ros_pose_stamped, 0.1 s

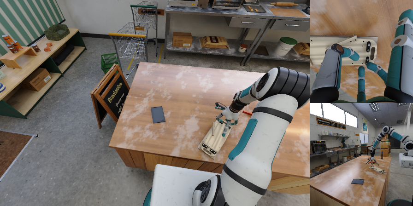R 571 -212 75, 0 0 -100, 8 -100 0, 28, tips 0 -22 133, 111 -36 131, 13 18 132, -13 18 133, -111 -36 131. Base. Camera 18 197 900, 61 9 -78, 15 -99 0
pose: {position: {x: 0.5711, y: -0.2119, z: 0.0746}, orientation: {x: 0.999, y: 0.038, z: 0.001, w: 0.001}}
gripper: {position: 0.0278}
thumb: {thumb_x: 0.0000, thumb_y: -0.0218, thumb_z: 0.1329}
index: {index_x: 0.1111, index_y: -0.0362, index_z: 0.1308}
middle: {middle_x: 0.0128, middle_y: 0.0179, middle_z: 0.1324}
ring: {ring_x: -0.0127, ring_y: 0.0178, ring_z: 0.1327}
little: {little_x: -0.1111, little_y: -0.0362, little_z: 0.1308}
base: {forward: 0.0000, left: 0.0000, turn_left: 0.000}

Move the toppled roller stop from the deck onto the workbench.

pose: {position: {x: 0.5684, y: -0.2085, z: 0.0737}, orientation: {x: 0.987, y: 0.160, z: 0.000, w: 0.001}}
gripper: {position: 0.0276}
thumb: {thumb_x: 0.0000, thumb_y: -0.0213, thumb_z: 0.1328}
index: {index_x: 0.1129, index_y: -0.0369, index_z: 0.1290}
middle: {middle_x: 0.0123, middle_y: 0.0174, middle_z: 0.1323}
ring: {ring_x: -0.0122, ring_y: 0.0173, ring_z: 0.1327}
little: {little_x: -0.1127, little_y: -0.0369, little_z: 0.1292}
base: {forward: -0.0001, left: -0.0002, turn_left: 0.000}
